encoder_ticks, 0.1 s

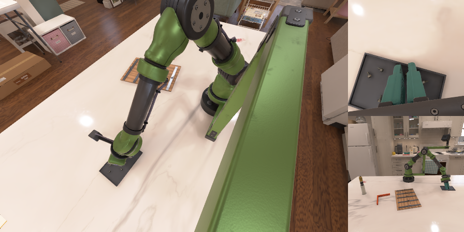R joints -55 42 17 100 -77 40 -90, 271 449 22, 47 18 -86, 35 -94 0, 11. Camera 12 442 530, 24 -44 -87, -88 -48 0
1422,2527,2237,3182,1173,2509,1020,11

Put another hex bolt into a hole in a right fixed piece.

1421,2529,2237,3182,1172,2507,1022,8
